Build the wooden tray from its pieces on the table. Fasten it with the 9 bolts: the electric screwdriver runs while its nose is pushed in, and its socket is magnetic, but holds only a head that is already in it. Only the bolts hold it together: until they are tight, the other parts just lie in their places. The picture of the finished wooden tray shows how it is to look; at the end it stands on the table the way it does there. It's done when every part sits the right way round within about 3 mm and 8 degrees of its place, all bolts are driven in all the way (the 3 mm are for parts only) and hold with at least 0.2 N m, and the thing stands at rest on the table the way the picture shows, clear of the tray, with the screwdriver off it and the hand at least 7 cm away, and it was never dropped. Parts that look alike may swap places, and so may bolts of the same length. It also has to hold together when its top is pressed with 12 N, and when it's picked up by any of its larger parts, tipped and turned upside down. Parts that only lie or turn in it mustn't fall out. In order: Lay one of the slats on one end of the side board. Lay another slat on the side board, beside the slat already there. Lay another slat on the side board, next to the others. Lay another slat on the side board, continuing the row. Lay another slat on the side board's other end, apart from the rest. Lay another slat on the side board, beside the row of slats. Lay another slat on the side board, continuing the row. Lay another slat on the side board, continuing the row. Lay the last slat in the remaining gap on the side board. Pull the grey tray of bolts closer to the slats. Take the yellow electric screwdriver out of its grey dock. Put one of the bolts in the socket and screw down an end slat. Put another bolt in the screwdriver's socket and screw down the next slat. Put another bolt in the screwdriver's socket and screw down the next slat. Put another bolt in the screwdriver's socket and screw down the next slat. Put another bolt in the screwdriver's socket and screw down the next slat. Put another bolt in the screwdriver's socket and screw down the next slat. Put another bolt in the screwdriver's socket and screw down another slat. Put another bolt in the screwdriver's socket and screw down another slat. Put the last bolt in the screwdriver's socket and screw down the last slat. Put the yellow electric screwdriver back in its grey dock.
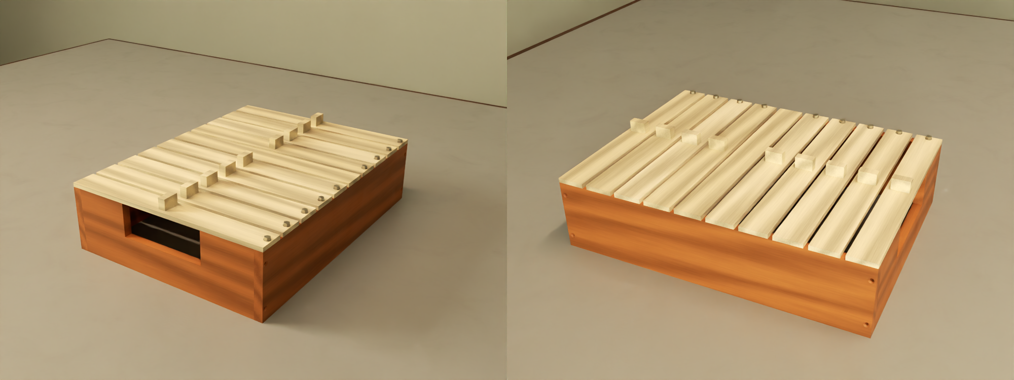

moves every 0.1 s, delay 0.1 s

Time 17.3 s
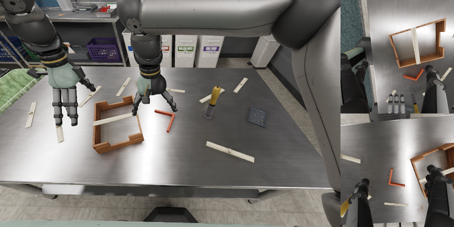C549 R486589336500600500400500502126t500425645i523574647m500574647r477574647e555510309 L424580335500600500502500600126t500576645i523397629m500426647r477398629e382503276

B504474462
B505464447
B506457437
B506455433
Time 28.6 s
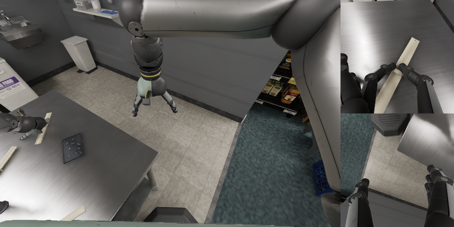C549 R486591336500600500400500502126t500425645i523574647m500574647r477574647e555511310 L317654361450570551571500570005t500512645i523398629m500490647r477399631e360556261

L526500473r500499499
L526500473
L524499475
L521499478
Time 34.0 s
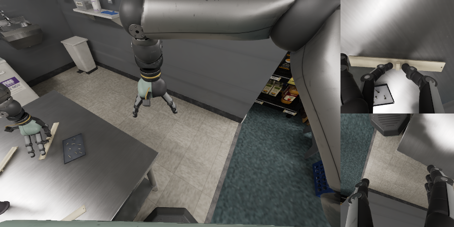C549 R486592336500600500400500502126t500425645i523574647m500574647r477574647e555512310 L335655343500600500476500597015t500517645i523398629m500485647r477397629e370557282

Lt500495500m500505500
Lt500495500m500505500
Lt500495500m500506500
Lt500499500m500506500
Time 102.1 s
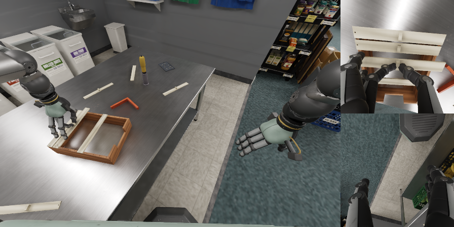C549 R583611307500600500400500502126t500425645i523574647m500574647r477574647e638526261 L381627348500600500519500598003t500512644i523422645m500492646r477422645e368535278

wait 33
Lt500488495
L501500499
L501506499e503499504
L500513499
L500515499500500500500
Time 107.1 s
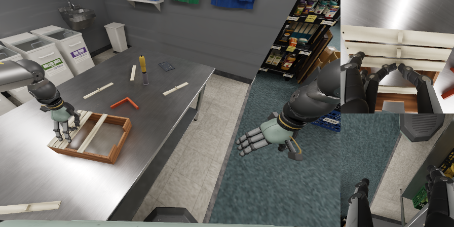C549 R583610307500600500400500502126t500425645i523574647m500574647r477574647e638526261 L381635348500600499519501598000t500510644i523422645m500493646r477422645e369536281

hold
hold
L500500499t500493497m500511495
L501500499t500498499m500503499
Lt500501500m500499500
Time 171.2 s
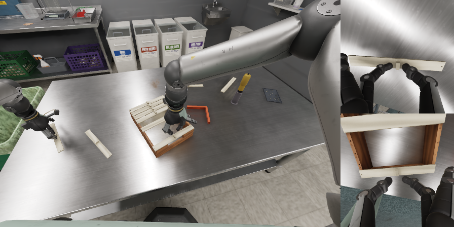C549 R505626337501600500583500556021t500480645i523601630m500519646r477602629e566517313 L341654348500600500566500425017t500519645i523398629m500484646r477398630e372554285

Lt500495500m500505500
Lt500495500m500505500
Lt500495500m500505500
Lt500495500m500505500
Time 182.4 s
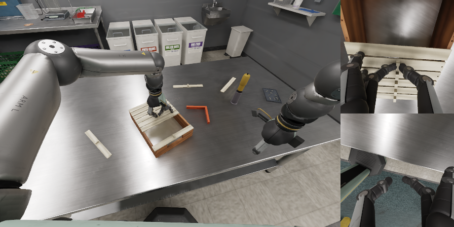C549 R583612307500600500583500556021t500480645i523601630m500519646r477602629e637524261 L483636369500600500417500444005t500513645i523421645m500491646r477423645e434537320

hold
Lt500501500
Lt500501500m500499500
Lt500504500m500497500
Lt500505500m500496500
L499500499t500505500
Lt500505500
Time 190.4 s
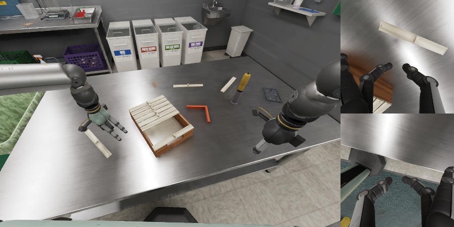C549 R583611307500600500583500556021t500480645i523601630m500519646r477602629e637524261 L416638343501600500412501547022t500521645i523398629m500481646r477397629e374536288

L467506485500515501500
L477503490500511500500
L487501494500507500500
L494500497
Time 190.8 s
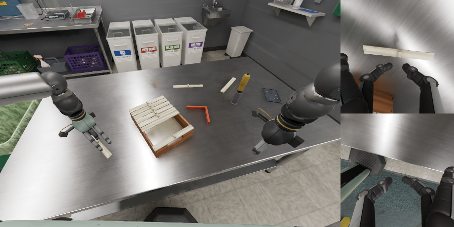C549 R583611307500600500583500556021t500480645i523601630m500519646r477602629e637524261 L404641338501600500423500564022t500521645i523398629m500481646r477397629e369538281

hold
hold
hold
hold
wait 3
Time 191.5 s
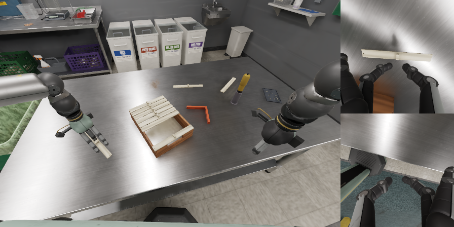C549 R583612307500600500583500556021t500480645i523601630m500519646r477602629e637524261 L403641338500600500424500565022t500521645i523398629m500481646r477397629e368538280

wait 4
L500500499
L500506499
L500513499e500512503
L500520499
L499525499
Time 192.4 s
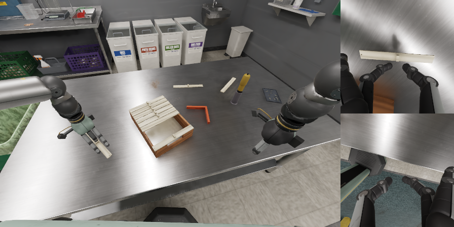C549 R583611307500600500583500556021t500480645i523601630m500519646r477602629e637524261 L403646338500600500424500565022t500521645i523398629m500481646r477397629e368542281

L499521499e501515504
L500514499
L500508499
L501505499
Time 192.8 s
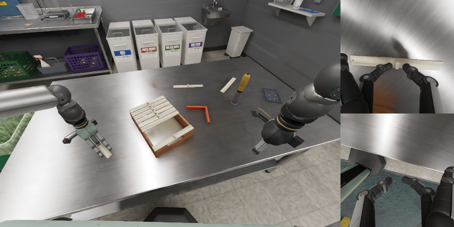C549 R583612307500600500583500556021t500480645i523601630m500519646r477602629e637524261 L403654338500600500424500565022t500521645i523398629m500481646r477397629e369546282

L501502499
hold
Lt500499500
Lt500495500m500504500
hold
Lt500495500
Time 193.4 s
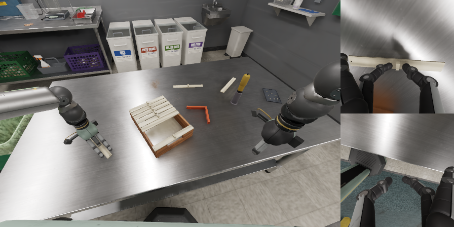C549 R583612307500600500583500556021t500480645i523601630m500519646r477602629e637524261 L403655338500600500424500565019t500519645i523398629m500483646r477397629e369547283

Lt500495500m500504500
Lt500495500m500504500
Lt500495500m500504500
L500500499t500495500m500504500
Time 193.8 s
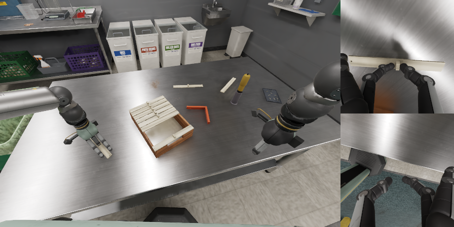C549 R583612307500600500583500556021t500480645i523601630m500519646r477602629e637524261 L403655338500600500424500565009t500514645i523398629m500487646r477397629e369547283

Lt500495500m500504500
L500500499t500498499m500502499
Lt500494497i500503503m500509496r500503503
Lt500490495i500505504m500516492r500506505
Lt500488494i500506505m500519491r500506505
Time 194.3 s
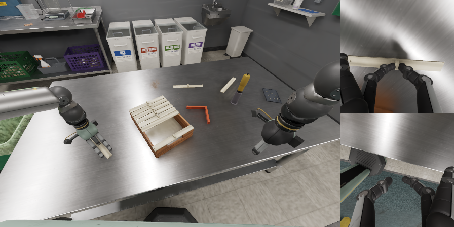C549 R583612307500600500583500556021t500480645i523601630m500519646r477602629e637524261 L403655338500600500424500565004t500511645i523400631m500490646r477399631e369547283

Li500506505r500506505
Li500506505r500506505
Li500507505r500506505
Li500507504r500507505
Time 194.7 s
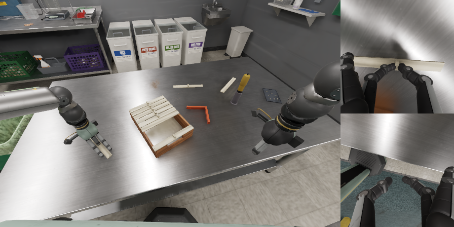C549 R583612307500600500583500556021t500480645i523601630m500519646r477602629e637524261 L403655338500600500424500565003t500510644i523407637m500490646r477407637e369547283

Li500507504
L501499498i500507504
Li500507504r500502501
L500499499i500507504r500502501
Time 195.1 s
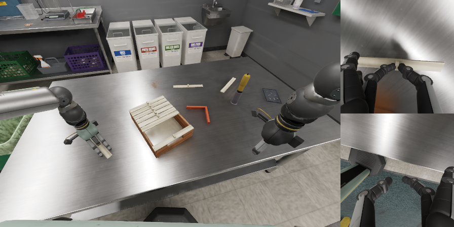C549 R583612307500600500583500556021t500480645i523601630m500519646r477602629e637524261 L403655337500600500424500565003t500510644i523416642m500490646r477412640e369547283

Li500507503r500502501
Lr500503502
Lr500503502
hold
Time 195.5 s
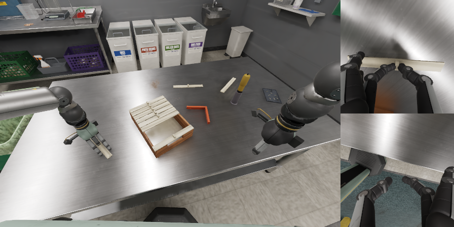C549 R583612307500600500583500556021t500480645i523601630m500519646r477602629e637524261 L403655338500600500424500565003t500510644i523423645m500490646r477415642e369547283

Lr500501500
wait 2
Lr500503501
Lr500504502
Lr500504502
Lr500504502
hold
L500498499
L500494499
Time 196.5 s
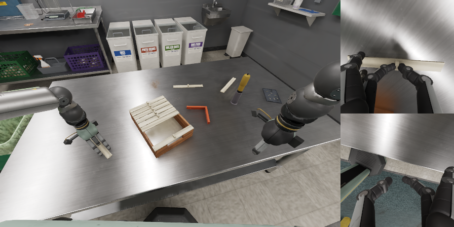C549 R583612307500600500583500556021t500480645i523601630m500519646r477602629e637524261 L403655338500600500424500565003t500510644i523423645m500490646r477422645e369547282

L501488500500502500500
L504480500500505500500
L511473501500509500500
L521470503500515500500
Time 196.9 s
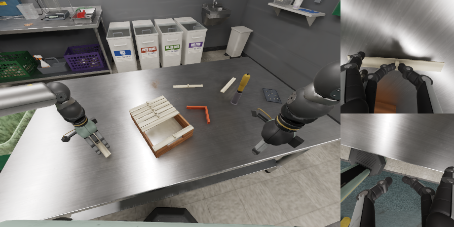C549 R583612307500600500583500556021t500480645i523601630m500519646r477602629e637524261 L405647338500600500429500570003t500510644i523423645m500490646r477422645e369544282

L531471506500521500500
L539474507500524500500
L543478507500526500500
L546481508500527500500
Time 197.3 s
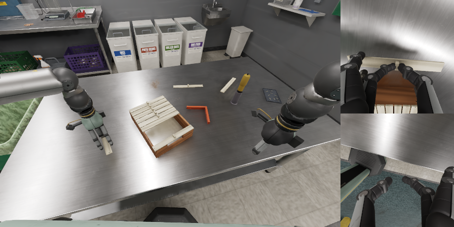C549 R583612307500600500583500556021t500480645i523601630m500519646r477602629e637524261 L420636341501600500457500590003t500510644i523423645m500490646r477422645e375538289

L546483509500527500500e530485528
L546484509499527500500
L545484509500527500500
L545486509500526500500
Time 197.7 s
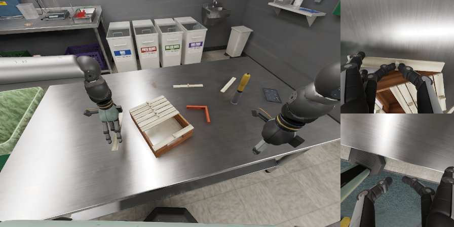C549 R583611307500600500583500556021t500480645i523601630m500519646r477602629e637524261 L440629345500600500497500600003t500510644i523423645m500490646r477422645e388532300

L546488509500525499500
L547489509500526499500t500489495e539489521
L547491507500527500500
L548492507501527500500
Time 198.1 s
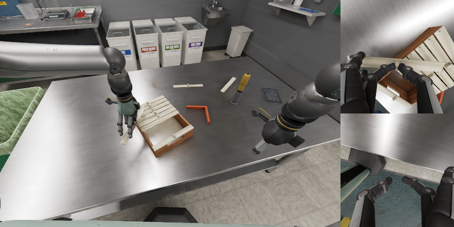C549 R583611307500600500583500556021t500480645i523601630m500519646r477602629e637524261 L461624349500600499536501593003t500510644i523423645m500490646r477422645e404527310

L549495508501526499500
L548499510500526499500
L545502510500525500500
L538507508500523500500
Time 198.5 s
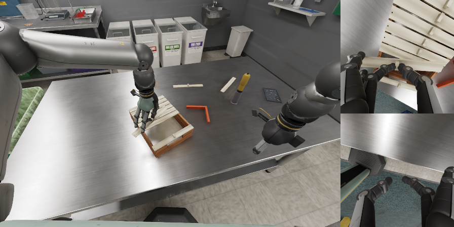C549 R583611307500600500583500556021t500480645i523601630m500519646r477602629e637524261 L481623354500600499569501573003t500510644i523423645m500490646r477422645e423526316

L530509505501519500500e534502506
L518509502501513499500
L509506501501508499500
L502503500
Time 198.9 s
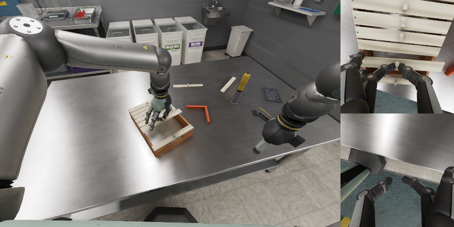C549 R582611307500600500583500556021t500480645i523601630m500519646r477602629e637524261 L491627356500600500583500556003t500510644i523423645m500490646r477422645e432527318

hold
hold
hold
hold
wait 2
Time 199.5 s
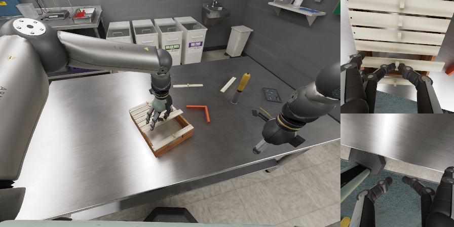C549 R583611307500600500583500556021t500480645i523601630m500519646r477602629e637524261 L491627356500600500583500556003t500510644i523423645m500490646r477422645e433527318

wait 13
L499503499
L499509499
L499515499
L500517499
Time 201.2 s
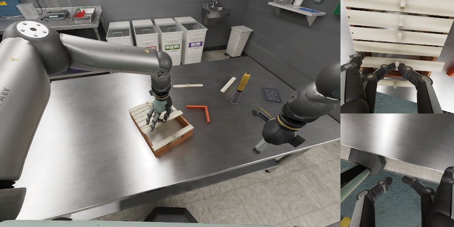C549 R583611307500600500583500556021t500480645i523601630m500519646r477602629e637524261 L491631356500600500583500556003t500510644i523423645m500490646r477422645e433529319

L500514499500500500500
L500508499
L499503499500499500500
L497501498
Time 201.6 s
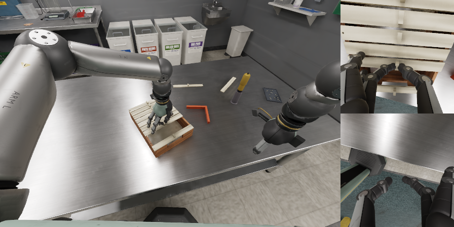C549 R583611307500600500583500556021t500480645i523601630m500519646r477602629e637524261 L491636356500600500583500556003t500510644i523423645m500490646r477422645e434532319

L497500498500500500500
L499500498m500518491
L500500498
L501500499
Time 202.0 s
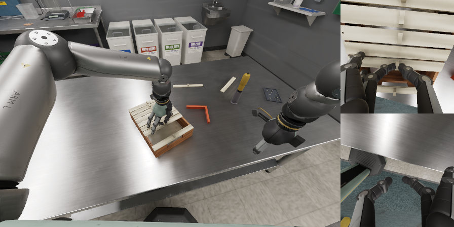C549 R583611307500600500583500556021t500480645i523601630m500519646r477602629e637524261 L491636356500600500583500556002t500510644i523423645m500491646r477422645e434532319

hold
L500500500
L499500500
L498500500
hold
L499500499
Lt500494498m500510496
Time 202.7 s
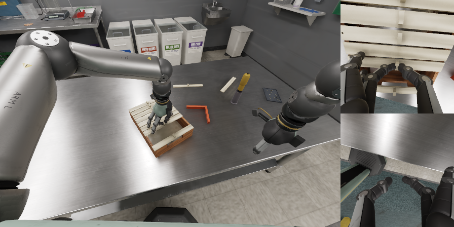C549 R583611307500600500583500556021t500480645i523601630m500519646r477602629e637524261 L491636356500600500583500556000t500509644i523423645m500491645r477422645e434532319

Lt500499500m500501500
Lt500501500m500499500
Lt500503500i500498499r500498499
Lt500503500m500498500
Lt500504500m500498500
Lt500506501m500496500
Lt500506501
Lt500506501
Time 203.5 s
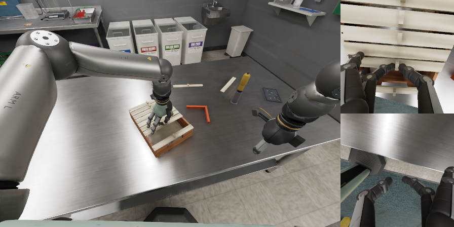C549 R583611307500600500583500556021t500480645i523601630m500519646r477602629e637524261 L491636356500600500583500556008t500513644i523421644m500487646r477420644e434532319

Lt500505501m500499500
Lt500505501
L499499499
L499497499
L499493499
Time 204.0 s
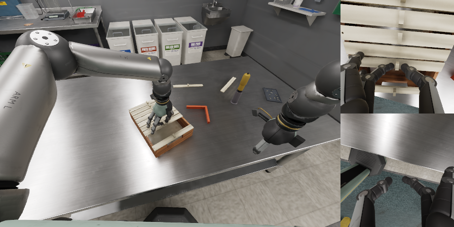C549 R583611307500600500583500556021t500480645i523601630m500519646r477602629e637524261 L491635356500600500583500556016t500518645i523421644m500486646r477420644e434532319

L499486498t500502500i500490495m500497500r500490494
L499480498t500501500i500484491r500486492
L500478499t500501500m500496501r500486492
L500483499i500489492r500488491
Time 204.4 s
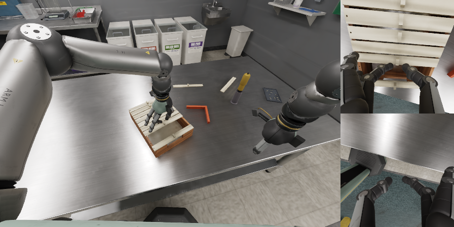C549 R583611307500600500583500556021t500480645i523601630m500519646r477602629e637524261 L491628356500600500583500556020t500520645i523408637m500483646r477408637e433528318

L499490499i500491493r500491493
L499496499r500496496
Lr500494494
Li500497498r500496497
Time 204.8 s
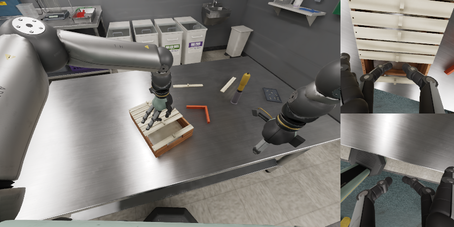C549 R583611307500600500583500556021t500480645i523601630m500519646r477602629e637524261 L491626356500600500583500556021t500520645i523400631m500481647r477400632e433526318

hold
hold
L499499499
hold
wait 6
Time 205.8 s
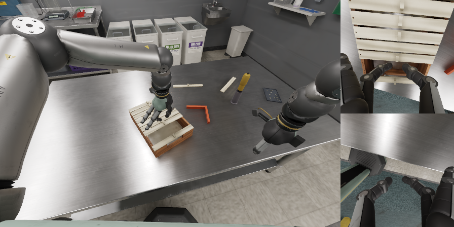C549 R583611307500600500583500556021t500480645i523601630m500519646r477602629e637524261 L491626356500600500583500556021t500520645i523397629m500481647r477397629e433526318

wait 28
B500498504
B499493513
B498486524
B498480535
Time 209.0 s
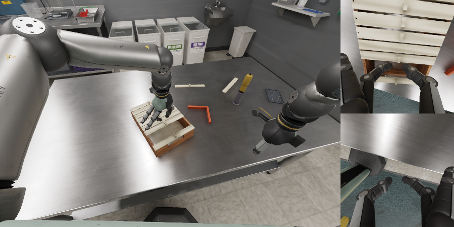C549 R583611307500600500583500556021t500480645i523601630m500519646r477602629e638524260 L492626356500600500583500556021t500520645i523397629m500481647r477397629e434526318

B498474546
B498469555
B498465562
B497461570
